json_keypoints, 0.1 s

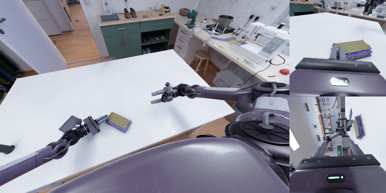R 432 -187 169, 0 100 1, 0 1 -100, 78. L 467 130 53, 42 -88 -23, -90 -44 0, 6. Base. Camera 124 -24 658, 56 -19 -81, -33 -95 0
{"right": {"points": [432.1, -306.9, 168.2, 432.1, -187.3, 217.9, 432.2, -186.6, 120.3]}, "left": {"points": [415.9, 235.2, 80.6, 455.0, 124.5, 52.7, 478.5, 135.8, 52.7]}, "base": [0.0, 0.0, 0.000]}

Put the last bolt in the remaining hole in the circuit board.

{"right": {"points": [432.2, -306.6, 168.0, 432.3, -187.0, 217.8, 432.3, -186.3, 120.2]}, "left": {"points": [416.3, 234.9, 78.3, 456.6, 124.8, 50.2, 477.7, 135.1, 50.1]}, "base": [0.0, -0.1, 0.000]}
